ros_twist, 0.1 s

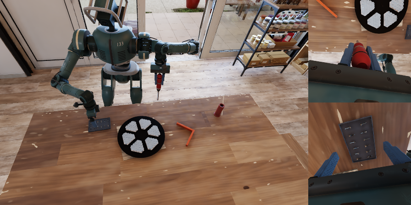R 472 -87 83, 0 0 -100, -97 -24 0, 110. L 343 321 306, 25 0 -97, 0 -100 0, 30. Base. Camera 1100 282 983, -66 1 -75, -2 100 4

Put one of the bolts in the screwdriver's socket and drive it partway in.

right_twist: {linear: {x: -0.009, y: 0.002, z: 0.000}, angular: {x: 0.00, y: 0.00, z: 0.26}}
right_gripper: {position: 0.110}
left_twist: {linear: {x: 0.026, y: -0.034, z: 0.001}, angular: {x: 0.00, y: 0.00, z: 0.00}}
left_gripper: {position: 0.000}
cmd_vel: {linear: {x: 0.000, y: 0.000}, angular: {z: 0.00}}
